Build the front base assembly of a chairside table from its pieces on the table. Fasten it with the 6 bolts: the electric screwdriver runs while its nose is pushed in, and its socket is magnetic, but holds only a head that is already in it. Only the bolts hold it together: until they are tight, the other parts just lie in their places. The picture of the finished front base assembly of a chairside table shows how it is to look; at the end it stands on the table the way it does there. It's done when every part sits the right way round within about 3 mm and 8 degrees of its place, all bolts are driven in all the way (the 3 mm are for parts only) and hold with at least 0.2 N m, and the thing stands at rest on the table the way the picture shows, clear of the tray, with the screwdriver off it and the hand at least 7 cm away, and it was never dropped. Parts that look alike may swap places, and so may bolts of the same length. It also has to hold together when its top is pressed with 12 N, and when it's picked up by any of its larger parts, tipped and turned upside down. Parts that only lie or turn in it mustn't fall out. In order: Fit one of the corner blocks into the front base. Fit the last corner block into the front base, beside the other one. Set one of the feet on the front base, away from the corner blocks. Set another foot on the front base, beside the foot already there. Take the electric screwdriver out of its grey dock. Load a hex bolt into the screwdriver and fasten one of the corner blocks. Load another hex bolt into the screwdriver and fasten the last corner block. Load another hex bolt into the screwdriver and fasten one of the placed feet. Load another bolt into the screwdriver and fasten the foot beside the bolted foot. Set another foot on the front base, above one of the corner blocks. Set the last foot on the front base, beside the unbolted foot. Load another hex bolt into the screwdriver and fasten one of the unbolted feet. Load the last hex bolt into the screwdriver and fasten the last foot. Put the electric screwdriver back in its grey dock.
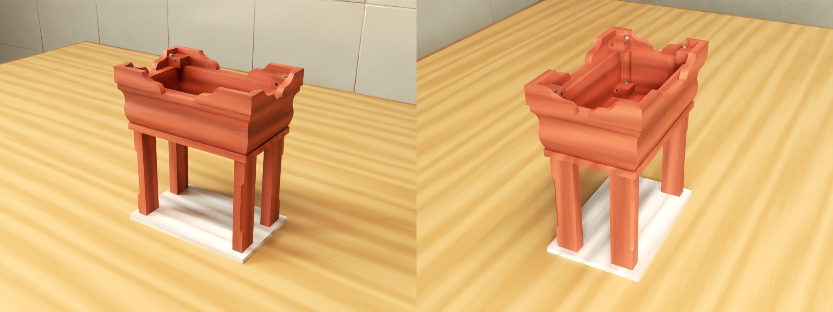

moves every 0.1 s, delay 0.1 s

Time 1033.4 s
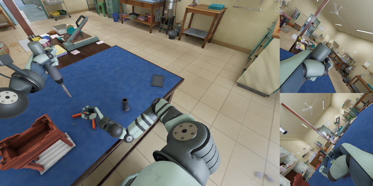C548 R424623326405474484482504598000t515534590i516542591m506537556r492535550e525618333 L435547336564498577577501436000t529445585i517467556m505467555r492470550e417522219 E453548

hold
Lm499493492
Lr499491494
hold
Li501494493m500493492
hold
hold
Lm501493492
hold
Li501494493
hold
Lt499498499
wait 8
R500496498 L501496499t500499498r499491495
R500489498e499492499 L501489499e499492502
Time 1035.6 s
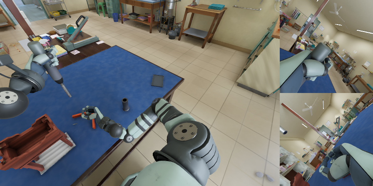C548 R424623325405474484482504598000t515534590i516542591m506537556r492535550e525618333 L435547336564498577577501436000t529445586i517467556m505468555r492470550e417522219 E453548

R500481499e499483499 L501481498i502494493e499483502
R501478499e499478499 L500477497e499478502
R501480498e499479499 L500479498t499499500m500493493e499480502
R501484499 L500483498i501494493r500491494e499485503
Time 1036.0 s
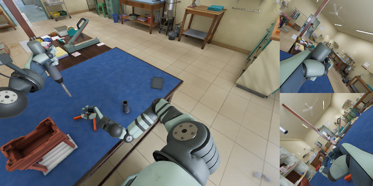C548 R424623326405474484482504598000t515534590i516542591m506537556r492535550e525620333 L435547336564498577577501436000t529445584i518467556m505467555r492470551e417523219 E453548

R500492499 L500491499
hold
Li500494493
L501498498
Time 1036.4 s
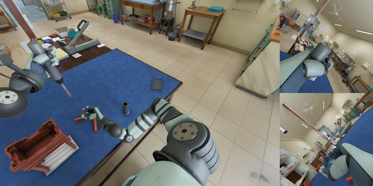C548 R424623325405474484482504598000t515534590i516542591m506537556r492535550e525619333 L435547336564498577577501436000t529445585i518467556m505467555r492470551e417522219 E453548

hold
hold
Lt500499500
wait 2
Lr499492493
Lm499493492
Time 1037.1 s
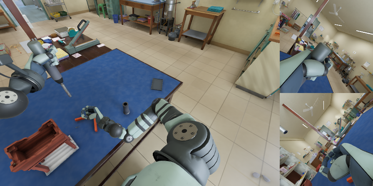C548 R424623326405474484482504598000t515534590i516542591m506537556r492535550e525619333 L435547336564498577577501436000t529445586i517467556m505467555r492470551e417522219 E453548

hold
hold
Lm500493492
Lr499491494
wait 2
Lm501493492
Lt499498499
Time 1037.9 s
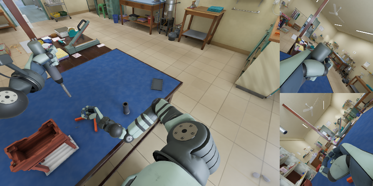C548 R424623326405474484482504598000t515534590i516542591m506537556r492535550e525619333 L435547336564498577577501436000t529445586i517467556m505467555r492470550e417522219 E453548

hold
hold
hold
Lt500499498
Li501494492
hold
hold
Lt499499500m500493493
hold
hold
Li501494493
hold
hold
Lr499491495
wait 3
